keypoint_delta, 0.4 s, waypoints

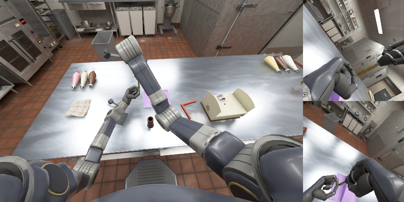R -79 366 457, -1 100 7, 9 -7 99, 26, tips 14 27 124, 23 68 125, 7 69 125, -10 43 56, -22 42 51. L -74 501 463, 94 -21 27, 28 1 -96, 0, tips 18 -40 106, 20 -52 108, 6 -44 64, -10 -42 58, -21 -41 52. Base. Camera 674, 0 80 59, 100 0 0

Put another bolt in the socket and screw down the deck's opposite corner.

R500499500502499514499501485t504529489i498485495m500486495r500499501l500500500 L500491500t500498499i500502498m500500500r500501500l500500500 B500500500
